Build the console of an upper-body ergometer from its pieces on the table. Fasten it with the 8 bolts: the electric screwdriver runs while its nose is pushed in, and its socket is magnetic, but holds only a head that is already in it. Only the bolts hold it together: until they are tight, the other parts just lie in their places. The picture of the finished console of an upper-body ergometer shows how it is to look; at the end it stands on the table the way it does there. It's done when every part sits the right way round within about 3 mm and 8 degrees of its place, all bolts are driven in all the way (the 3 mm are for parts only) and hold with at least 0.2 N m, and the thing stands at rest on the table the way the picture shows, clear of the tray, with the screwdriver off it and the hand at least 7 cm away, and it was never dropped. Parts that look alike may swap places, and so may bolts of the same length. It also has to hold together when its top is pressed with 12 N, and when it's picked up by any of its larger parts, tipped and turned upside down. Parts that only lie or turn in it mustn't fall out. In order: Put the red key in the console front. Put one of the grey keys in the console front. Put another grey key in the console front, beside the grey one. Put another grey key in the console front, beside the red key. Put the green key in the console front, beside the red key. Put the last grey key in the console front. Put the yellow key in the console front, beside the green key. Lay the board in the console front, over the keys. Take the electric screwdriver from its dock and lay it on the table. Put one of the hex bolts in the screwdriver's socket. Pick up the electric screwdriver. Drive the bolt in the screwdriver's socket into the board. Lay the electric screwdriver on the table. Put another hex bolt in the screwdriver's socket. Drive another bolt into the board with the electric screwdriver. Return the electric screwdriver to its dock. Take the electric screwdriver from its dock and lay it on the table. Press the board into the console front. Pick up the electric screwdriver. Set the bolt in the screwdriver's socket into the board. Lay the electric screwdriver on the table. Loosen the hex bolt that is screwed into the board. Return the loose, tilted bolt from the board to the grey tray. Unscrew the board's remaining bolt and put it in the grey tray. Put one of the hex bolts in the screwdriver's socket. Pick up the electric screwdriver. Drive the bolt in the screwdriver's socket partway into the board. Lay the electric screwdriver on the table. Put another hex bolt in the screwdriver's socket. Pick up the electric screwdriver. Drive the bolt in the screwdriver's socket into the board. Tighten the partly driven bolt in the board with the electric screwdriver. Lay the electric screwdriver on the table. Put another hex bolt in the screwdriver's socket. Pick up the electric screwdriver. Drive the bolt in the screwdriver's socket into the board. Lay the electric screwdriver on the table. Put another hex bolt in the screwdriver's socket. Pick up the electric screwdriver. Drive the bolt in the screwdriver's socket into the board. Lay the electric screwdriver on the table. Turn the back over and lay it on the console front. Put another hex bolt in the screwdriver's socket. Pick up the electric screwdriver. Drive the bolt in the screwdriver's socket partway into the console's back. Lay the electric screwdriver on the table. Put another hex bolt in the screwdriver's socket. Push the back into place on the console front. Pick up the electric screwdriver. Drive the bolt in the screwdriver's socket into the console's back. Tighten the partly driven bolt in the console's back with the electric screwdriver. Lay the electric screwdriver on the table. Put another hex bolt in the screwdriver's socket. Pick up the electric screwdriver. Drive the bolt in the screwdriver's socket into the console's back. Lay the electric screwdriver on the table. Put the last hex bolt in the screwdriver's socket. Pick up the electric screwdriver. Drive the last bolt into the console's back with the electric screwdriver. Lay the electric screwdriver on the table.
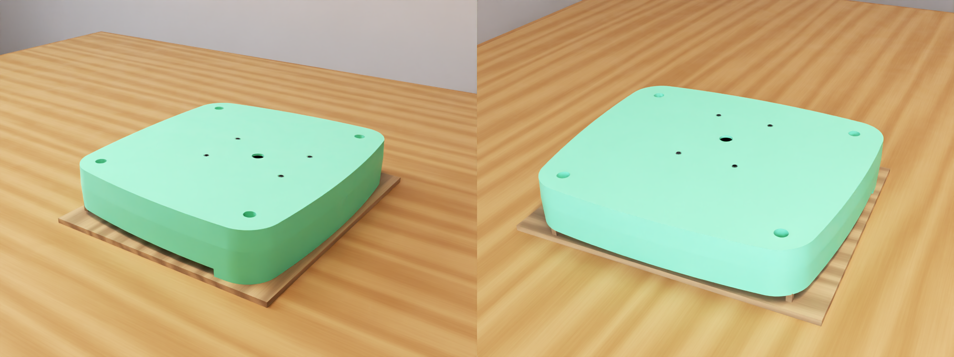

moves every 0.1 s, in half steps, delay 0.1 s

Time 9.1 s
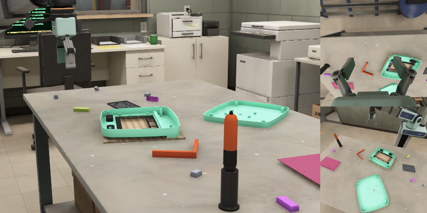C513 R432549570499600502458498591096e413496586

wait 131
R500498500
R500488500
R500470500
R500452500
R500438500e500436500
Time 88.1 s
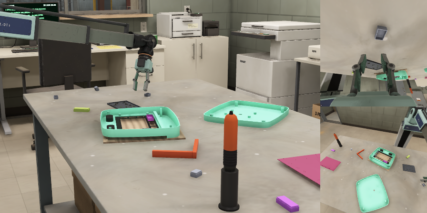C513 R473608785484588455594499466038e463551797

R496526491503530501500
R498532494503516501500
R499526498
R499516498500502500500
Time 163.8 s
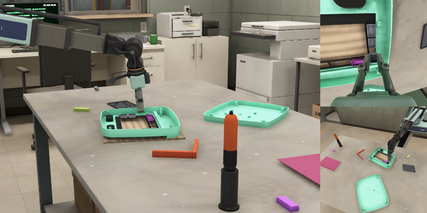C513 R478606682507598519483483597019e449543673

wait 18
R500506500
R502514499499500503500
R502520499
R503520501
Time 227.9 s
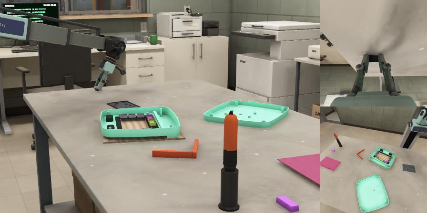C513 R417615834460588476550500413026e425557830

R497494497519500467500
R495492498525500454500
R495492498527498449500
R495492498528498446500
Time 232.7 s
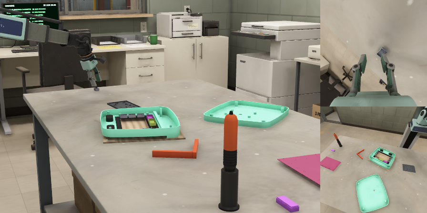C513 R417608838522594527459534416039e386548803

R484500525512542553500
R482498526513540555500
R483496528511540556500
R484498525510536552500
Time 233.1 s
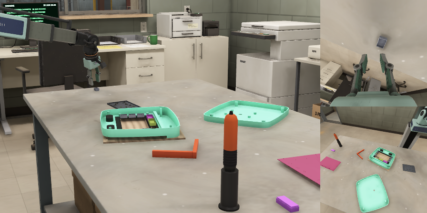C513 R414608841502595531433524430034e396547805

R485506523509530544500
R491518516507522534500
R495528508504512520500
R498530505502506510500
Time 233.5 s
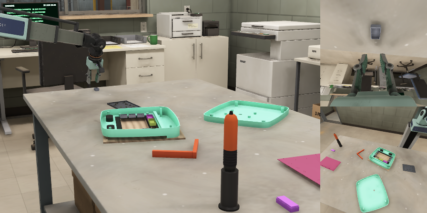C513 R411609846480590539415503448034e403550806

R499520503
hold
hold
hold
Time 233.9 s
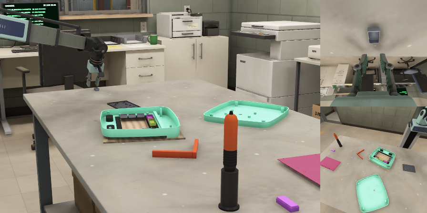C513 R410613846477589540413500450034e405554806

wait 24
R502500495497500499500
R506498487489500494500
R511496474478500487500
R516492464464500480500
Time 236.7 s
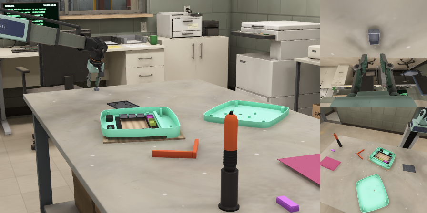C513 R411613845478591537413500450034e405554806

R520490453454500475500
R525488447449500473500
R523490450451502474500
R518498463464502480500
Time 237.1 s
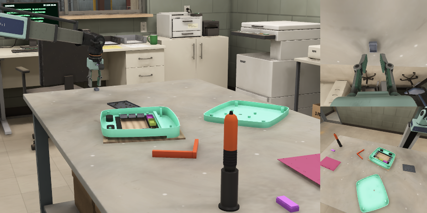C513 R414612838490598515413499450034e401548811

R512508476478500487500
R506520489
R502522495
R500516500
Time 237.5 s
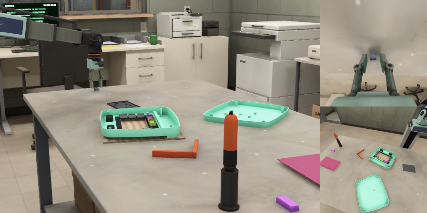C513 R417613832499600499413499450034e399548815

R500508500500500500481
hold
hold
hold
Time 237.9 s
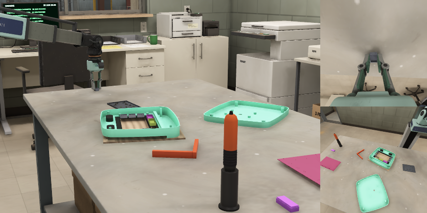C513 R417614832500600499413499450019e399550815

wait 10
R500496500
R500480500
R500464494500502500500
R508456476500508500500
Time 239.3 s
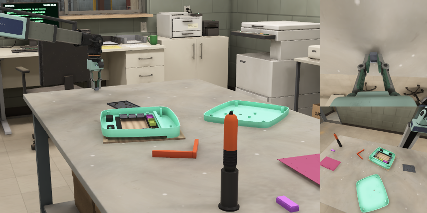C513 R417613832499600499413499450019e399549815

R516458449497514499500
R528472418497522499500
R534484394497528499500
R535490381499532496500
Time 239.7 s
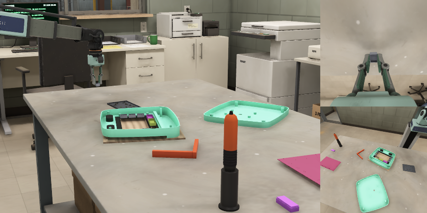C513 R420606822500600498409499459019e400543809

R535492375499534496500
R535494375497534497500
R536494377497534497500
R536496378497534497500
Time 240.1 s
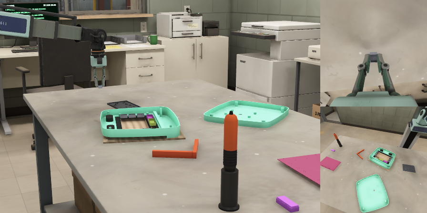C513 R426605801500600497403500478019e404542790

R536494378499534496500
R536494378499534496500
R536494377498534494500
R536496377496534495500
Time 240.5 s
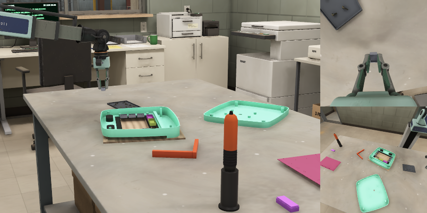C513 R432604782501600496400501495019e408541772

R533498375496534495500
R534496377499534496500
R534494377499534496500
R535494375499534496500
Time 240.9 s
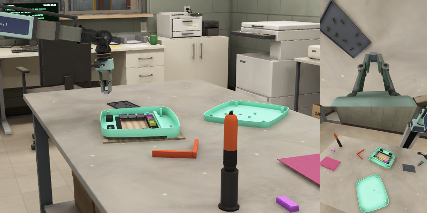C513 R438604760503600494401504516019e412540755

R536496372498534494500
R536496372498534494500
R535494375498534494500
R536494377498532494500
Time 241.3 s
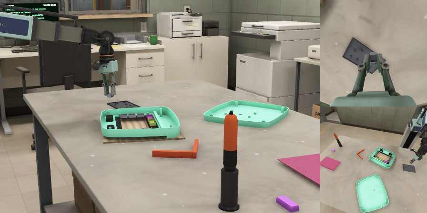C513 R444603738504600493407506536019e417539737

R536494377498532494500
R536496377500534494500
R537496376500534496500
R537496376500534496500
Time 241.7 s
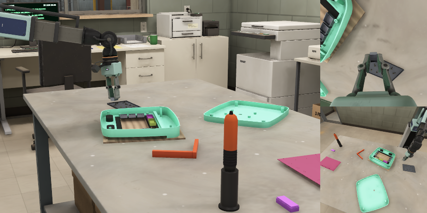C513 R450602717506600492416509554019e421539720

R537496376498534494500
R536494377498534494500
R533494375500534494500
R533494375500534494500
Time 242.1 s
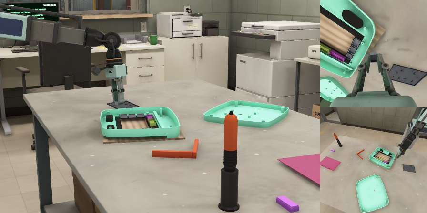C513 R458601693507599491431511572019e427538703

R534496377500534494500
R534498379500534494500
R533500382500532494500
R534498379500532494500
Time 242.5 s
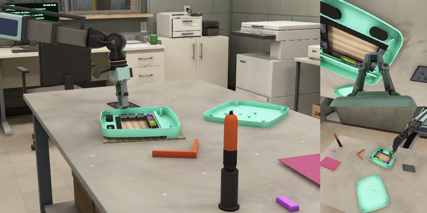C513 R463600674508599490445513583019e432538685

R538496378500534494500
R539496375500534494500
R539496373500534494500
R537494374500532494500
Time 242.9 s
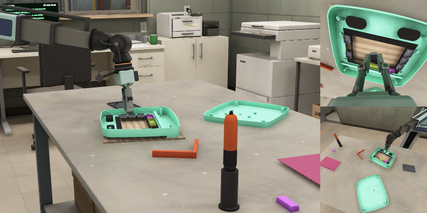C513 R470600650510599489466514593019e439538668

R533496380502530493500
R526508406500524494500
R518522437500518496500
R511534468
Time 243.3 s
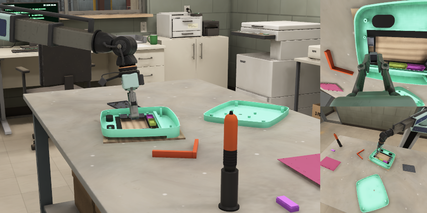C513 R475600631511599488483514597019e445538650

R505534485
R500524496
hold
R500504500
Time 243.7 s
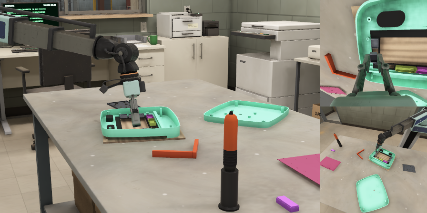C513 R476605628512599487486514598019e446543647

hold
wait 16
R501506502500502500500
R503514501
R503520501
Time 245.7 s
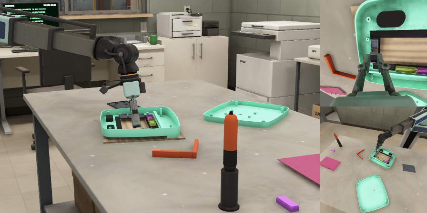C513 R476606629511599487486514598019e446543647

R503520501
R501516502
R500512500
R500510500
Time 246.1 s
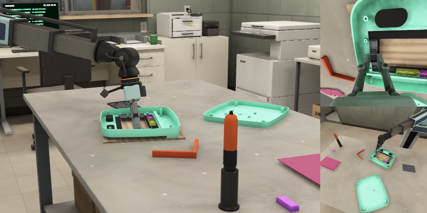C513 R477609629511599487486514598019e447546647

hold
R500504500
R498502501
hold
R496500501
